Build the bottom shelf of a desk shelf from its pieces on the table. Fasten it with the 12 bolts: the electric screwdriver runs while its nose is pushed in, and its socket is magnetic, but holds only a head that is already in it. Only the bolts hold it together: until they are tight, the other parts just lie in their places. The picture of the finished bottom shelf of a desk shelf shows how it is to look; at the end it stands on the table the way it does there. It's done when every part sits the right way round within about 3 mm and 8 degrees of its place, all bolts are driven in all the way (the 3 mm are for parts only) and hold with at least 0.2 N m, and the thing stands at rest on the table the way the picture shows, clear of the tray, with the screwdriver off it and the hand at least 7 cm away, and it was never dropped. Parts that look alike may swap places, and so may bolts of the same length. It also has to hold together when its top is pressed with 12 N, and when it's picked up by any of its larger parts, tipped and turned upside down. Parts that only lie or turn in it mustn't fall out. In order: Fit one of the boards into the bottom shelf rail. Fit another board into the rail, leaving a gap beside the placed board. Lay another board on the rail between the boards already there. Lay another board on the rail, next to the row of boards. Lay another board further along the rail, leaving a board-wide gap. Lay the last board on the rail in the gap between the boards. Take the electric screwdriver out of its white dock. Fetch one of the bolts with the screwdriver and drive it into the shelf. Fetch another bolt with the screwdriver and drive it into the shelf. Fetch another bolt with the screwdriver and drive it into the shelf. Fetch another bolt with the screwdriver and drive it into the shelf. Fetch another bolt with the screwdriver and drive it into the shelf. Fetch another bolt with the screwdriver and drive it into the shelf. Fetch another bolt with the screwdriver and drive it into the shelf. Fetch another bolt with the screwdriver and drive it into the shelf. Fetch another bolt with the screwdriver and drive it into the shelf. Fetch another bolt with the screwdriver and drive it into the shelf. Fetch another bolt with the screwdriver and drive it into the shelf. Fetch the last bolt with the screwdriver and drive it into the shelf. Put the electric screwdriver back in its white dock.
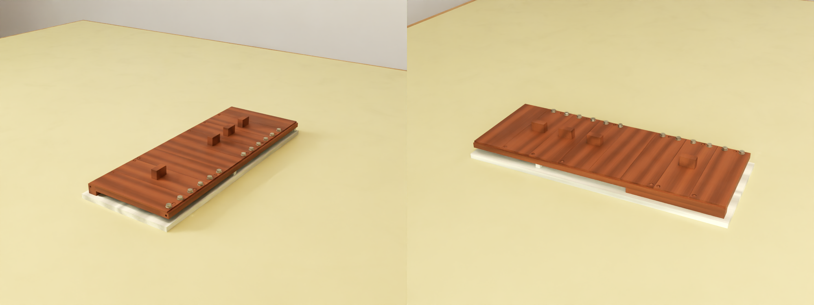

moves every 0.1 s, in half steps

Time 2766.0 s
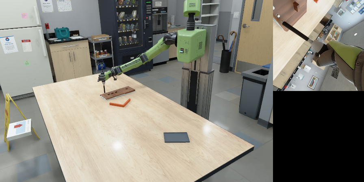C523 R405648685400503492508503400000t535564603i520538567m505537566r490536560e516622738

R500502500
hold
R500500500
R503500498500502500500m501510494
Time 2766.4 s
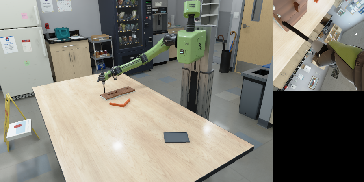C523 R405648685400503492508503400000t535564603i520538567m505537566r490536560e515623739

hold
R503500498
R498500501
R492502506499502498500m500510494
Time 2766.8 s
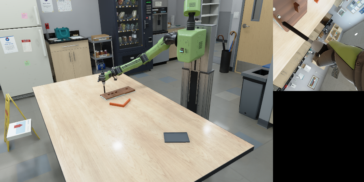C523 R405648685400503493507503400000t535564603i520538567m506537566r490535560e516622738

R491502505i501507492
R496502501502502499500
R503500500503498500500
R510498500501494502500m499510494
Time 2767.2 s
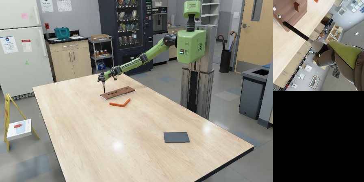C523 R404649685400504494507503400000t535564603i520538567m506538567r490536560e515623739

R512500499500494503500i501506491
hold
R499502498500502500500m500510493
R489504496502508499500
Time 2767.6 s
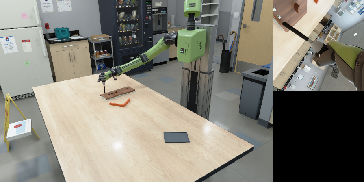C523 R405648685400503493508503400000t535564603i520538567m505537566r490536560e516622738

R488504494502508499500
hold
R497502500500500500500
R501502504498496501500
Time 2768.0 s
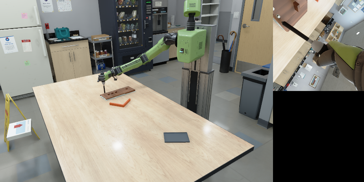C523 R405649685400504495505503400000t535564603i520538567m505537566r490536560e516623738

hold
R498502501
hold
hold
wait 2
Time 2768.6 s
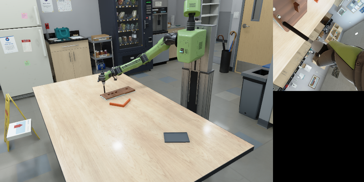C523 R405649685400504494506503400000t535564603i520538567m505537566r490536560e516622738

hold
hold
hold
hold
hold
hold
hold
Ri500507492
hold
hold
hold
hold
hold
hold
Ri501506491
hold
hold
Rr500508494
hold
hold
hold
hold
hold
hold
hold
hold
hold
hold
hold
Rr499508494
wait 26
Rm501510493
hold
hold
Rm500510493
hold
hold
hold
hold
hold
Rm499510493
hold
hold
hold
hold
hold
hold
hold
hold
Rr500508494
hold
hold
Rm501510494
hold
hold
hold
hold
hold
R497504500m499510493
R497508500500502500500
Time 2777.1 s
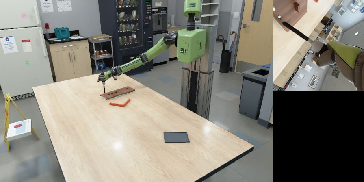C523 R405649685400504494506503400000t535564603i520538567m506537566r491536560e516622738

R496510501
hold
R496508501501502502500
R497508500
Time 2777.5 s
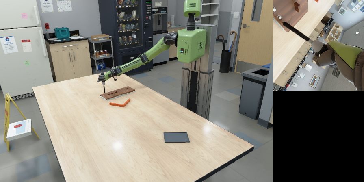C523 R405649685400504495505502400000t535564603i520538567m505537566r491536560e516623737

Rr499508494
R497508500
hold
hold
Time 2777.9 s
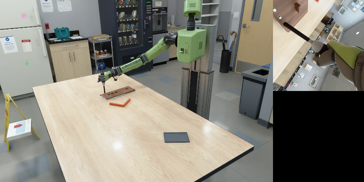C523 R405649685400504495505503400000t535564603i520538567m505537566r490536560e516623737

R496508501
hold
Rm501510493
hold
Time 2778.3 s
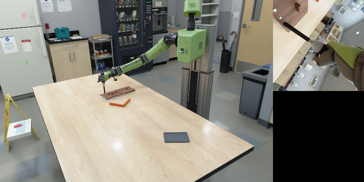C523 R405650685400504495505503400000t535564603i520538567m505537566r490536560e516623737

R496508501
hold
hold
R497508500
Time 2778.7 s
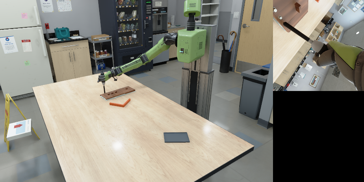C523 R404650685400504495505503400000t535564603i520538567m506537566r490536560e516623737

Rm500510494
Ri501507492
hold
hold
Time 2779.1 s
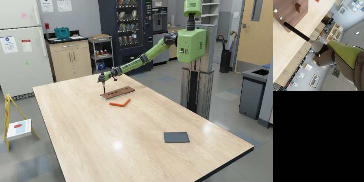C523 R405650685400504495505503400000t535564603i520538567m506537566r490536560e516623737

R496508501
Rm499510493
hold
R496508498
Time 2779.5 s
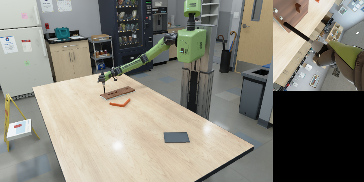C523 R405650685400504495505503400000t535564603i520538567m505537566r490536560e516623737

hold
R497508500
hold
R496508501
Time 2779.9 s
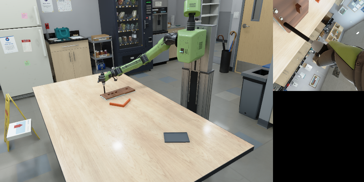C523 R405650685400504495505503400000t535564603i520538567m505537566r490536560e516623737

hold
Rr500507493
hold
R494508499m501510493
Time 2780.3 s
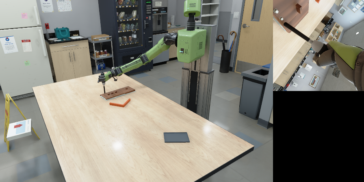C523 R405650685400504495505503400000t535564603i520538567m505537566r490536560e516623737

Ri501506491
hold
hold
Ri500506491
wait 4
Rm499510493
hold
Rr499508494
hold
hold
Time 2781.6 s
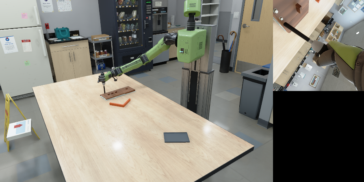C523 R405650685400504495505503400000t535564603i520538567m505537566r490535560e516624737

hold
R497504500
R497500500i501506491
R498498501501498502500m501510493
R502496499
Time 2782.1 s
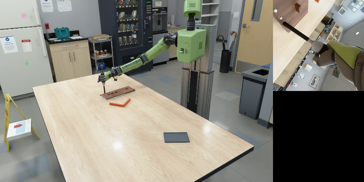C523 R405650685400504494506503400000t535564603i520538567m506537566r490535560e516623738

R505496491506498505500
R511496479516498511500
R516496472523498513500
R519496470524498514500
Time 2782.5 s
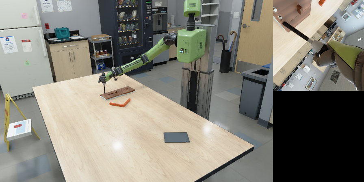C523 R407649681400499494506513401000t535564603i520538567m506537566r490535560e517624738

R518498468524498514500
R518500468524500514500
R518502468527500515500
R518504468527500515500m499510494
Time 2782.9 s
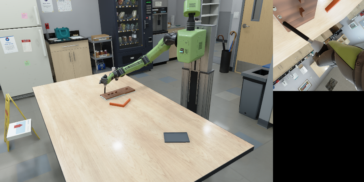C523 R411648674401488492504533406000t535564603i520538567m506537566r490535560e519626737

R518504471524500514500
R516504475520500512500r500508494
R511500484513500507500
R505492494
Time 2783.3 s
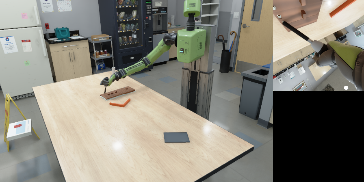C523 R414649669402482491500545411000t535564603i520538567m505537566r491536560e521630734

R497486500
R491486502498500501500m500510493
hold
R500496500
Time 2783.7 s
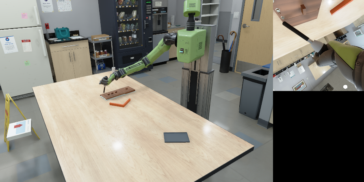C523 R412647669402481491500544410000t535564603i520538567m505537566r491535560e520629734

hold
hold
Rr499508494
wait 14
Ri500507492
hold
hold
Rm501510493
hold
Ri501506491
hold
hold
hold
Rm499510493
hold
hold
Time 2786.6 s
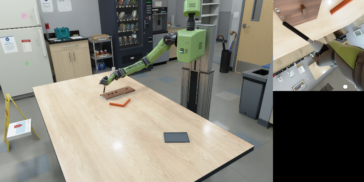C523 R412647669402481491500544410000t535564603i520538567m506537566r490536560e520629734

hold
hold
hold
hold
hold
hold
hold
hold
hold
hold
hold
hold
hold
hold
hold
hold
hold
hold
hold
hold
hold
Rm501510494
hold
hold
hold
hold
Rm499510493r500508494
hold
hold
hold
hold
hold
hold
hold
hold
hold
Rr499508494
hold
hold
Rm500510493
hold
hold
hold
hold
hold
Ri501506490
hold
hold
hold
hold
hold
Ri500506491
hold
hold
hold
hold
hold
hold
hold
Ri501506491
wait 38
Ri500507492
hold
hold
hold
hold
hold
Ri501506491
Rr499507493
hold
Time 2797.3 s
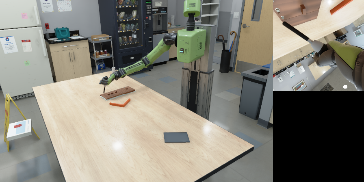C523 R412647669402481491500544410000t535564603i520538567m505537566r490535560e520629734

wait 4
Rr500508494
hold
hold
R501490502500500497500
R503482500
R503476500
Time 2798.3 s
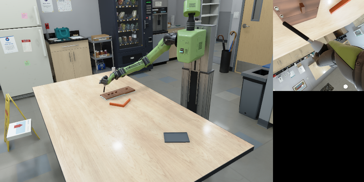C523 R412646670402481491500544410000t535564603i520538567m505537566r491535559e519628735

R503478500
R503482500
hold
hold
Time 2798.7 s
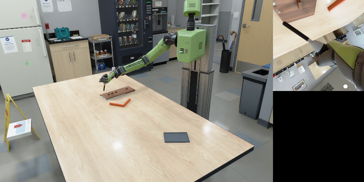C523 R412642669402481491500544410000t535564603i520538567m505537566r491535559e519627736

Rm500510494r499508494
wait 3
R503496500
R503486500
R503470500e500472503
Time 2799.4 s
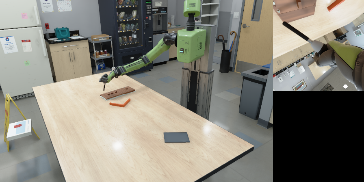C523 R412641669402481491500544410000t535564603i520538567m506537566r490535560e518626737

R503452500e501452502
R503442500e502440499
R503438500e503436498
R503438500e503432498
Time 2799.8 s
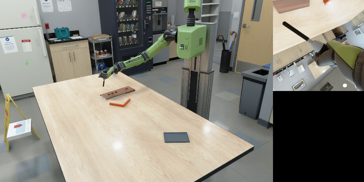C523 R412632669402481491500544410000t535564603i520538567m506537566r490535560e518616737

R503442500e506434495
R504452502e507440492
R502466503e508454491
R501482502m500510493e507472489
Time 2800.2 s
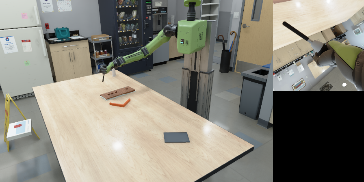C523 R412620670402481491500544410000t535564603i520538567m506537566r490535560e518606738

hold
hold
hold
hold
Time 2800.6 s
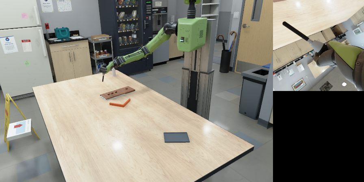C523 R412620669402481491500544410000t535564603i520538567m506537566r490535560e518605736

hold
hold
hold
R503494500
R503482500e500482503
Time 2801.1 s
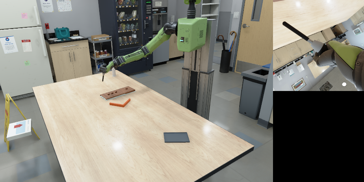C523 R412619669402481491500544410000t535564603i520538567m506537566r490535560e518604737

R503466500e501466502
R503450500e501450502
R506444501e501442502
R504438502e501436502
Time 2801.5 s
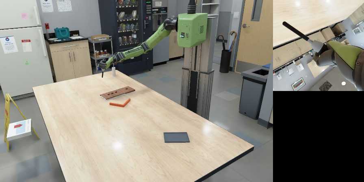C523 R412609669402481491500544410000t535564603i520538567m506537566r490535560e518596737

R503438500e502434499
R503440500e504436495
R503452500e505444494
R503466500e507456492
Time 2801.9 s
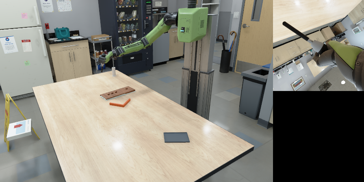C523 R412599669402481491500544410000t535564603i520538567m506537566r490535560e518585738

R503482500
hold
Rr500508495
hold
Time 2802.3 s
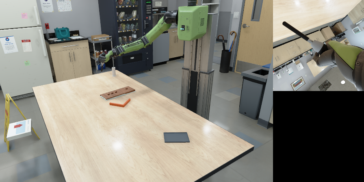C523 R412597669402481491500544410000t535564603i520538567m506537566r491536560e518582737

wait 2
Rr499508494
hold
B500500501
R505498496 B500500506
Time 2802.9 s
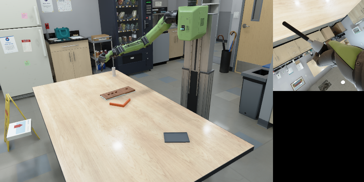C523 R412597669402481491500544410000t535564603i520538567m506537566r490536560e518582737

R509498485500498500500 B500500513
R514498469500498503500 B500500522
R516498459498498504500 B500500531
R520498454497498502500 B500500539
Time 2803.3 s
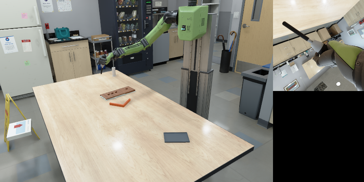C523 R416597649404479483506543410000t535564603i520538567m506537566r490536560e516585728

R521498456497498502500 B500500545
R522500460497498502500i500506491 B500500552
R520498464497498502500 B500500558
R523500464 B500500564
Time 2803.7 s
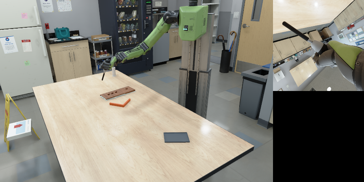C523 R427597616408476470518541411000t535564603i520538567m506537566r490536560e514591707

R523500467498500501500 B500500569
R522500470 B500500575
R522500473498500501500 B500500578
R522500476 B500500581
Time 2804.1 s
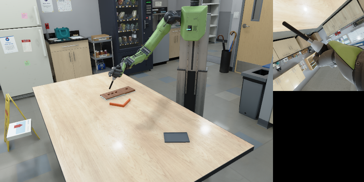C523 R453597566418474449539540417000t535564603i520538567m506537566r490536560e514595680

R519500482i501506491 B500500583
R517500489 B500500586
R515498493 B500500587
R512498496 B500500586
